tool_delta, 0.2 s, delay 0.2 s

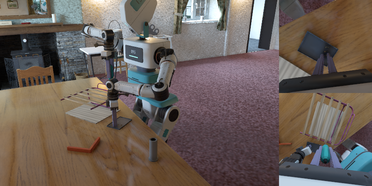R -195 440 1528, 0 100 0, 39 0 92, 28. L -166 701 1354, 0 100 0, 17 0 -99, 14. Base. Camera 1477, -1 35 94, 100 2 0

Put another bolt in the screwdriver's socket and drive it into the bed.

R498501500501500500472 L497494500500500514495 B500500500
